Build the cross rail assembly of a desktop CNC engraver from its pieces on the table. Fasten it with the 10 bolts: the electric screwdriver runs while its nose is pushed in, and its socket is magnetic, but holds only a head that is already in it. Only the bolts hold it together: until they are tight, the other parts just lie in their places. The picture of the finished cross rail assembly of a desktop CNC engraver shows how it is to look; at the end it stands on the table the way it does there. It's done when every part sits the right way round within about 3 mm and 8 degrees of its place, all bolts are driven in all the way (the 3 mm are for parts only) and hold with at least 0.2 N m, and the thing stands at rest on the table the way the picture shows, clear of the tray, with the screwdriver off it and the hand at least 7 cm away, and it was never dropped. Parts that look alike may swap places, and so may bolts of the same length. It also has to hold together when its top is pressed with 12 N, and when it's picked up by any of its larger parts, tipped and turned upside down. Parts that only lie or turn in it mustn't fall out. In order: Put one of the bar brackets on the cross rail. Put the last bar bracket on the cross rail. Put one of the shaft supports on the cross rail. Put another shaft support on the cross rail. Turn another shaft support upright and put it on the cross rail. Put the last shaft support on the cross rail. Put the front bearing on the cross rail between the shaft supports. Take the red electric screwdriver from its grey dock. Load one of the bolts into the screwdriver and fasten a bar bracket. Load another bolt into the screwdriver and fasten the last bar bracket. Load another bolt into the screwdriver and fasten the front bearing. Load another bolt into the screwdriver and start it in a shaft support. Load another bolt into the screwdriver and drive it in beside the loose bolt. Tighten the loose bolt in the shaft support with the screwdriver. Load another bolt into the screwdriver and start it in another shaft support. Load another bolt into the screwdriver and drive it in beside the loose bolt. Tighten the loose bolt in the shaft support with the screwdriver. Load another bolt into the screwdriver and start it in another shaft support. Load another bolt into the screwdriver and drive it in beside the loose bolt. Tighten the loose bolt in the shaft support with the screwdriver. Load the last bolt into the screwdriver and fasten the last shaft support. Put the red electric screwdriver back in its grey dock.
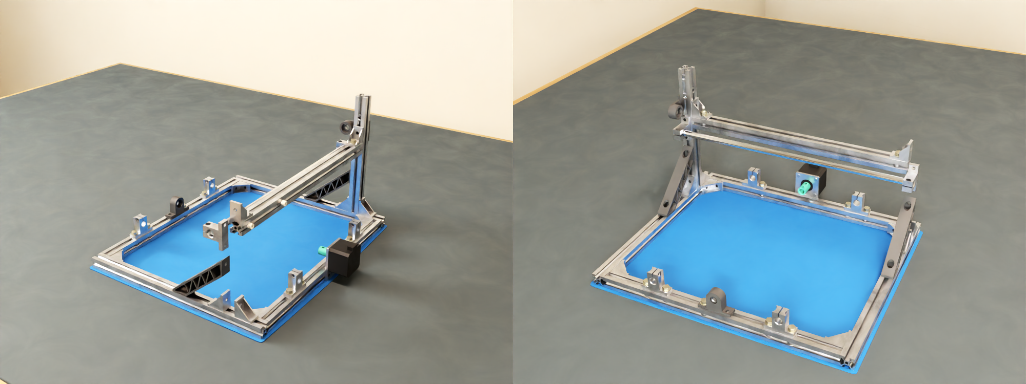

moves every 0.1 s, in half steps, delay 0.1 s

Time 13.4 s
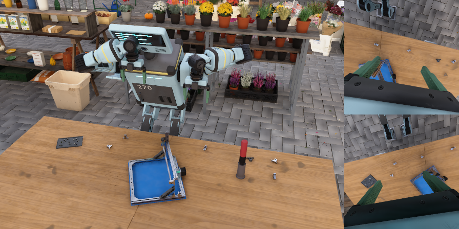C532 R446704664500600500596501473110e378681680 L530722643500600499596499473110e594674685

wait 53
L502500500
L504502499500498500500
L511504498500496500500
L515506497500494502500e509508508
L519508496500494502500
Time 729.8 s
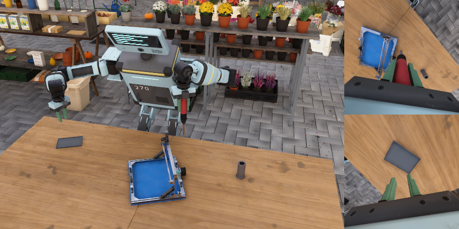C532 R340759658500600500442500419030e322722731 L512716609500600499597500524031e570691651

hold
hold
hold
hold
hold
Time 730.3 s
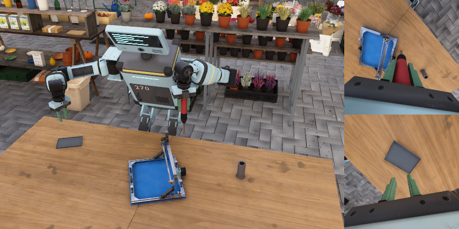C532 R340759658500600500442500419030e323722732 L512716609500600499597500524031e570691651

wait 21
L509498496
L529500485500498500500
L554506476500492500500
L575512472500486500500
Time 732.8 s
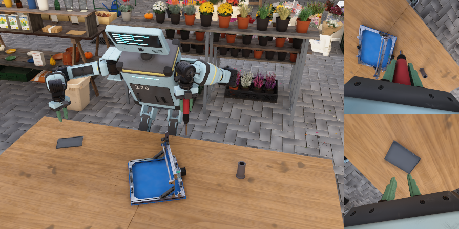C532 R340759658500600500442500419030e323722732 L520717606500600499596500528031e572693652

L585518470500484500500
L590518467500482500500
L590518465500478500500e527512520
L589518462500478500500
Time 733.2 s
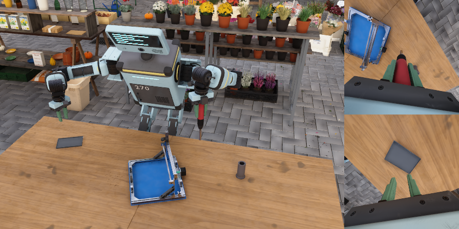C532 R340759658500600500442500419030e323722732 L537721600500600500592500540031e579697657

L591518463500478500500
L591516463500476500500
L590516465500476500500e509504506
L586516466500478500500
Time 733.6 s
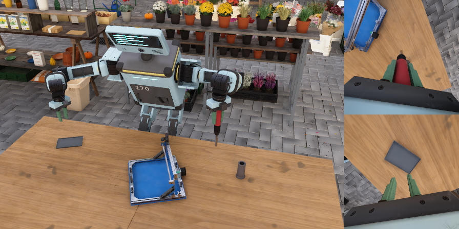C532 R340759658500600500442500419030e323722732 L557725592499600501583500555031e582699659

L587518464500478498500
L585520460500480498500
L580518455500484500500
L570520453500488500500
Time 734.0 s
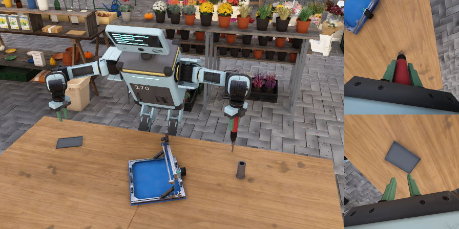C532 R340759658500600500442500419030e323722732 L576730584499600501574500567031e579700656

L556522456498492498500
L534520462498496498500
L518514473
L503506486
